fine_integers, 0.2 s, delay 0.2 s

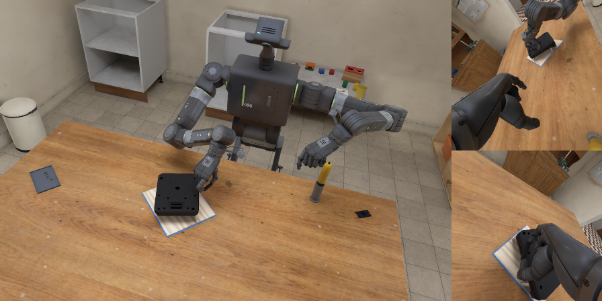R 481 -95 134, 3 2 -100, 92 -39 2, 25, tips 16 19 107, 16 75 108, 6 44 67, -10 41 60, -22 40 55. L 382 271 287, 1 -1 -100, -50 86 -2, 52, tips 15 -1 124, 15 -92 125, 7 -44 74, -10 -40 66, -21 -39 59. Base. Camera 1382 169 1126, -75 -17 -65, -28 96 7
48120,-9544,13411,26164,17337,503,2504,1608,1922,10655,1627,7476,10761,609,4377,6716,-1030,4141,5993,-2161,4038,5461,38167,27078,28677,-8190,30234,-222,5199,1490,-99,12442,1513,-9228,12544,663,-4367,7402,-994,-3988,6598,-2146,-3922,5947,0,0,0

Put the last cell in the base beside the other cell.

51783,-13233,13652,28645,12840,617,2120,1590,2115,10556,1618,7275,10728,608,4378,6707,-1046,4160,5966,-2119,4006,5495,38197,27026,28694,-8188,30228,-215,5249,1497,-24,12414,1515,-9215,12540,664,-4371,7382,-998,-3986,6606,-2131,-3924,5956,6,-11,2
